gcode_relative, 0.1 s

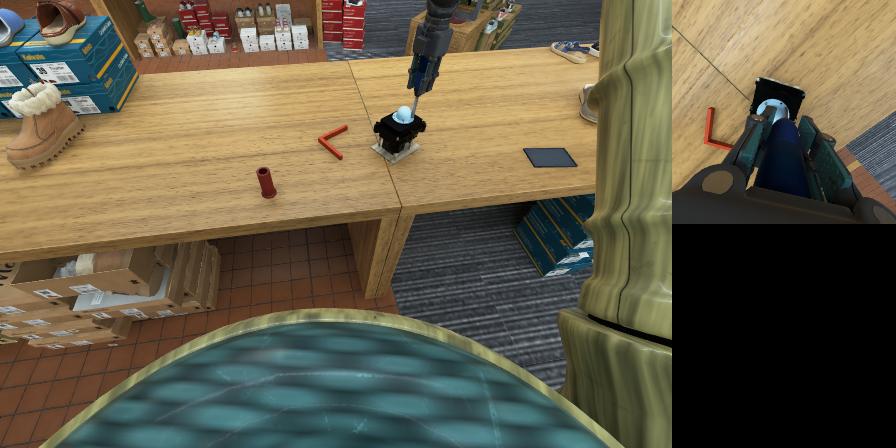R 959 -201 235, 1 2 -100, -75 -66 -2, 31. Base. Camera 123 4 657, 59 3 -81, 6 -100 0

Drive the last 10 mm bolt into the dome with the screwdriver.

G91 G1 X-0.3 Y-0.2 Z6.0 A0.0 B0.0 C0.0 S0.0
